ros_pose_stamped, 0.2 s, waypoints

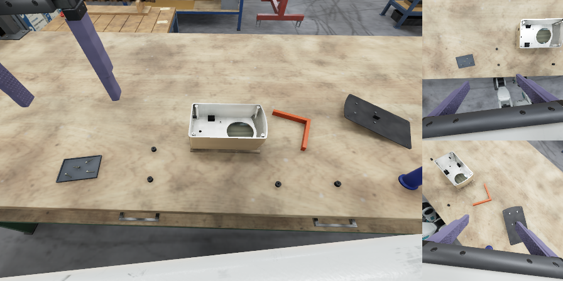R 409 -509 1063, 39 24 -89, 56 -83 2, 128. L 394 194 1086, 1 -1 -100, 0 -100 1, 128. Base. Head -5 55. Camera 142 -7 1286, 58 -5 -82, -9 -100 0
right_pose: {position: {x: 0.4090, y: -0.5088, z: 1.0627}, orientation: {x: -0.928, y: -0.287, z: -0.228, w: 0.059}}
right_gripper: {position: 0.1280}
left_pose: {position: {x: 0.3943, y: 0.1942, z: 1.0858}, orientation: {x: 1.000, y: 0.000, z: 0.004, w: 0.005}}
left_gripper: {position: 0.1280}
base: {forward: 0.0000, left: 0.0000, turn_left: 0.000}
head: {pan: -0.091, tilt: 0.953}

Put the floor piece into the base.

right_pose: {position: {x: 0.4259, y: -0.5144, z: 1.0448}, orientation: {x: -0.956, y: -0.180, z: -0.213, w: 0.090}}
left_pose: {position: {x: 0.3940, y: 0.1943, z: 1.0856}, orientation: {x: 1.000, y: 0.000, z: 0.003, w: 0.005}}
